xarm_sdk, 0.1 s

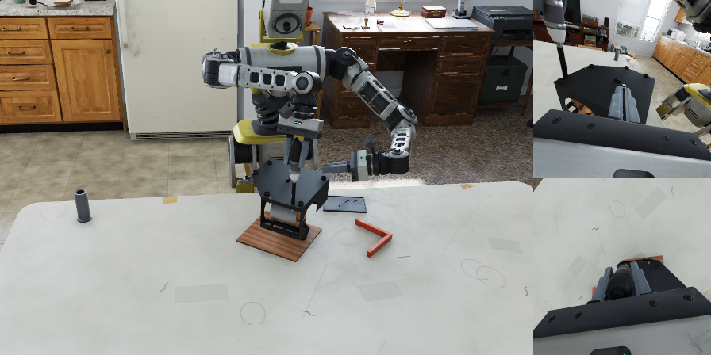R 590 -62 331, 28 -17 -94, -53 -85 -1, 30. L 478 62 241, -29 -94 -20, -95 30 0, 2. Base. Camera 1886 -377 1037, -85 16 -49, 17 99 3
right.set_servo_cartesian([590.1, -62.3, 330.6, -179.7, -19.3, -32.4])
right.set_gripper_position(233)
left.set_servo_cartesian([477.7, 62.2, 241.4, -179.4, -78.6, -107.9])
left.set_gripper_position(13)
base.move(0.0, 0.0, 0.0)

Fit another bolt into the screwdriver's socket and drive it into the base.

right.set_servo_cartesian([590.2, -62.3, 324.6, -179.9, -19.1, -32.3])
right.set_gripper_position(0)
left.set_servo_cartesian([478.1, 62.3, 241.2, -179.3, -78.5, -108.0])
left.set_gripper_position(2)
